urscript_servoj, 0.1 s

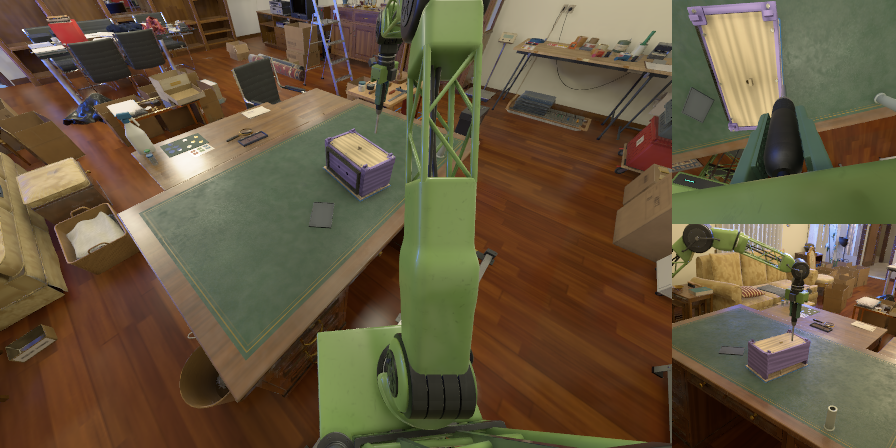R joints 5 41 68 0 70 133, 994 -83 341, 0 0 -100, 67 -74 1, 30. Torso joints 580. Base. Head -5 50. Camera 16 189 737, 64 -6 -77, -9 -100 0
servoj([0.0892, 0.7139, 1.1952, 0.0002, 1.2241, 2.3219])
rq_move(182)
set_torso([0.580])
set_base([0.000, 0.000, 0.0000])
set_head([-0.0874, 0.8733])

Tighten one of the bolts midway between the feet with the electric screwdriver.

servoj([0.0916, 0.7158, 1.1921, 0.0051, 1.2272, 2.3183])
rq_move(206)
set_base([-0.010, 0.010, 0.0281])
set_head([-0.0886, 0.8741])
